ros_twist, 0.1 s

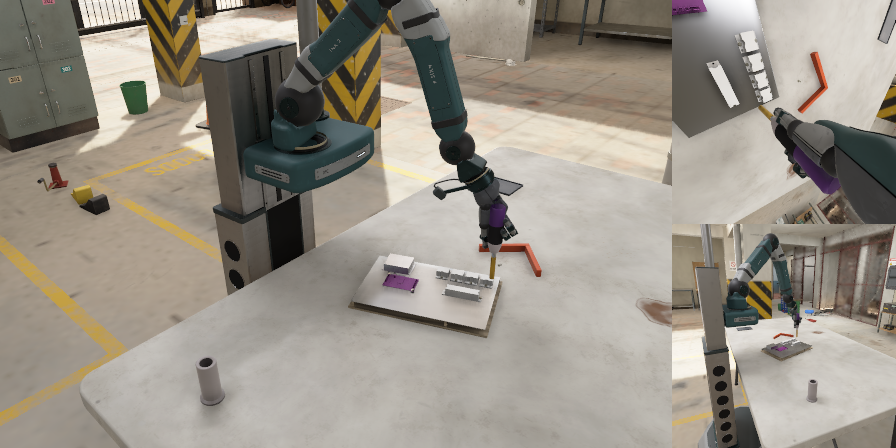R 563 109 181, 78 -36 -50, -6 77 -64, 0, tips 72 92 79, 22 53 86, 5 44 73. Base. Camera 968 -932 815, -58 66 -48, 77 64 -4

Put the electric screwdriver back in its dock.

twist: {linear: {x: 0.029, y: -0.218, z: 0.021}, angular: {x: 0.00, y: 0.01, z: -0.43}}
gripper: {position: 0.000}
thumb: {thumb_x: 0.000, thumb_y: 0.000, thumb_z: 0.000}
index: {index_x: 0.000, index_y: 0.000, index_z: 0.000}
middle: {middle_x: 0.000, middle_y: 0.000, middle_z: 0.000}
cmd_vel: {linear: {x: 0.000, y: 0.000}, angular: {z: 0.00}}
